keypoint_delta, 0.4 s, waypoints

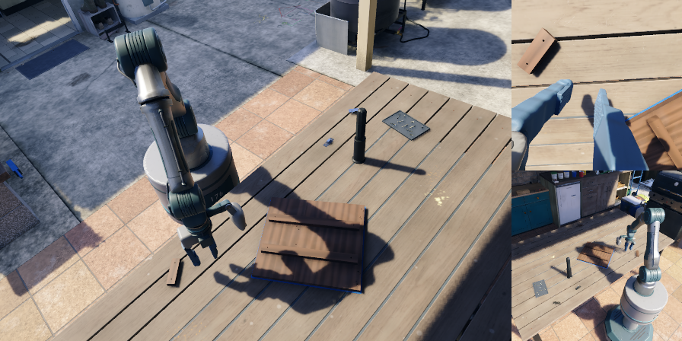R -276 948 585, 1 100 0, 91 -1 42, 40. Base. Camera 1770, -11 72 69, 99 15 0

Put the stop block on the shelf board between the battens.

R394511483492499526503501473 B500500500
